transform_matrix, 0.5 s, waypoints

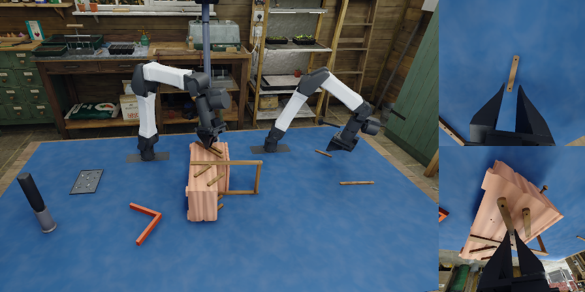R 265 -41 179, 27 21 -94, -60 80 0, 11. L 146 563 44, -13 -12 -99, -68 73 0, 26. Camera 1113 -134 744, -82 14 -55, 15 99 2
right matrix: -0.753 -0.600 0.269 0.265 -0.563 0.800 0.206 -0.041 -0.339 0.004 -0.941 0.179; gripper: 0.011
left matrix: -0.721 -0.681 -0.127 0.146 -0.671 0.732 -0.115 0.563 0.171 0.002 -0.985 0.044; gripper: 0.026

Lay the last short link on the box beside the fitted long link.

right matrix: -0.754 -0.600 0.266 0.265 -0.565 0.800 0.202 -0.041 -0.334 0.002 -0.942 0.176; gripper: 0.001
left matrix: -0.721 -0.680 -0.135 0.143 -0.669 0.733 -0.121 0.557 0.181 0.003 -0.983 0.030
